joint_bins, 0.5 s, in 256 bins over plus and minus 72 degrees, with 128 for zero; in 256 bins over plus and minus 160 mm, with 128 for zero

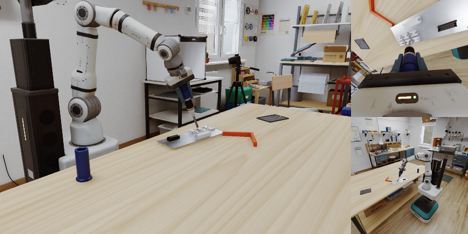R joints 68 3 114 28 52 33, 306 -395 933, 43 -7 -90, -79 44 -42, 33. Torso joints 306. Base. Camera -601 -1089 1147, 74 62 -25, 64 -77 0

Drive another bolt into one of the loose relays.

110 140 102 100 144 164 0 128 128 128 128
